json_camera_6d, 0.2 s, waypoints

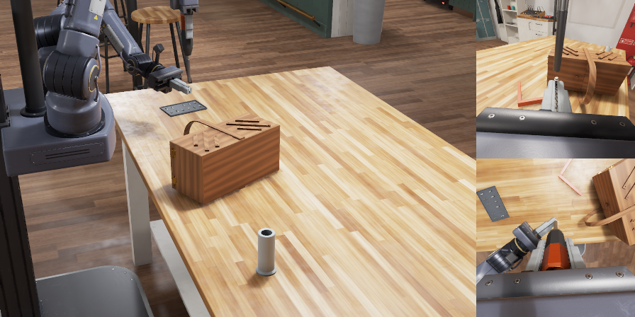R -154 -381 2042, 1 90 43, 34 41 -85, 32. L -162 -218 2127, 75 43 -50, -65 34 -69, 2. Base. Camera 1673, -1 -90 -44
{"right": {"position": [-0.154, -0.381, 2.042], "rotation": [0.941, -0.156, 0.300, 0.338, 0.405, -0.849], "gripper": 0.032}, "left": {"position": [-0.162, -0.218, 2.127], "rotation": [0.125, -0.838, -0.531, -0.645, 0.338, -0.685], "gripper": 0.002}, "base": [0.000, 0.000, 0.000]}

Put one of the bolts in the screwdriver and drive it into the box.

{"right": {"position": [-0.154, -0.382, 2.041], "rotation": [0.941, -0.156, 0.300, 0.338, 0.405, -0.849], "gripper": 0.001}, "left": {"position": [-0.162, -0.226, 2.123], "rotation": [0.124, -0.838, -0.532, -0.646, 0.339, -0.685], "gripper": 0.000}, "base": [0.000, 0.000, 0.000]}
